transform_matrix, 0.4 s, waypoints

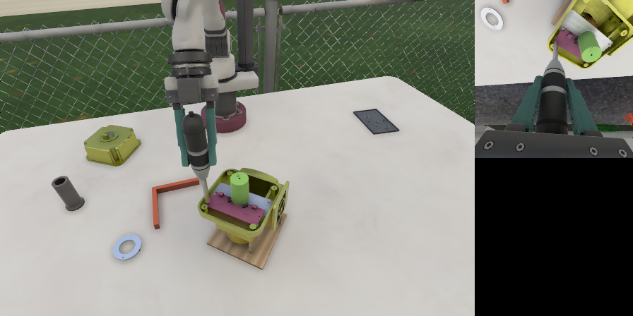R 506 -123 258, 42 -8 -90, 22 98 1, 36. Camera 866 -125 561, -74 15 -65, 22 97 -4
matrix: -0.879 0.217 0.424 0.506 0.201 0.976 -0.082 -0.123 -0.432 0.013 -0.902 0.258; gripper: 0.036

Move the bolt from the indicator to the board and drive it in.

matrix: -0.883 0.215 0.418 0.506 0.201 0.976 -0.078 -0.123 -0.425 0.016 -0.905 0.254; gripper: 0.000
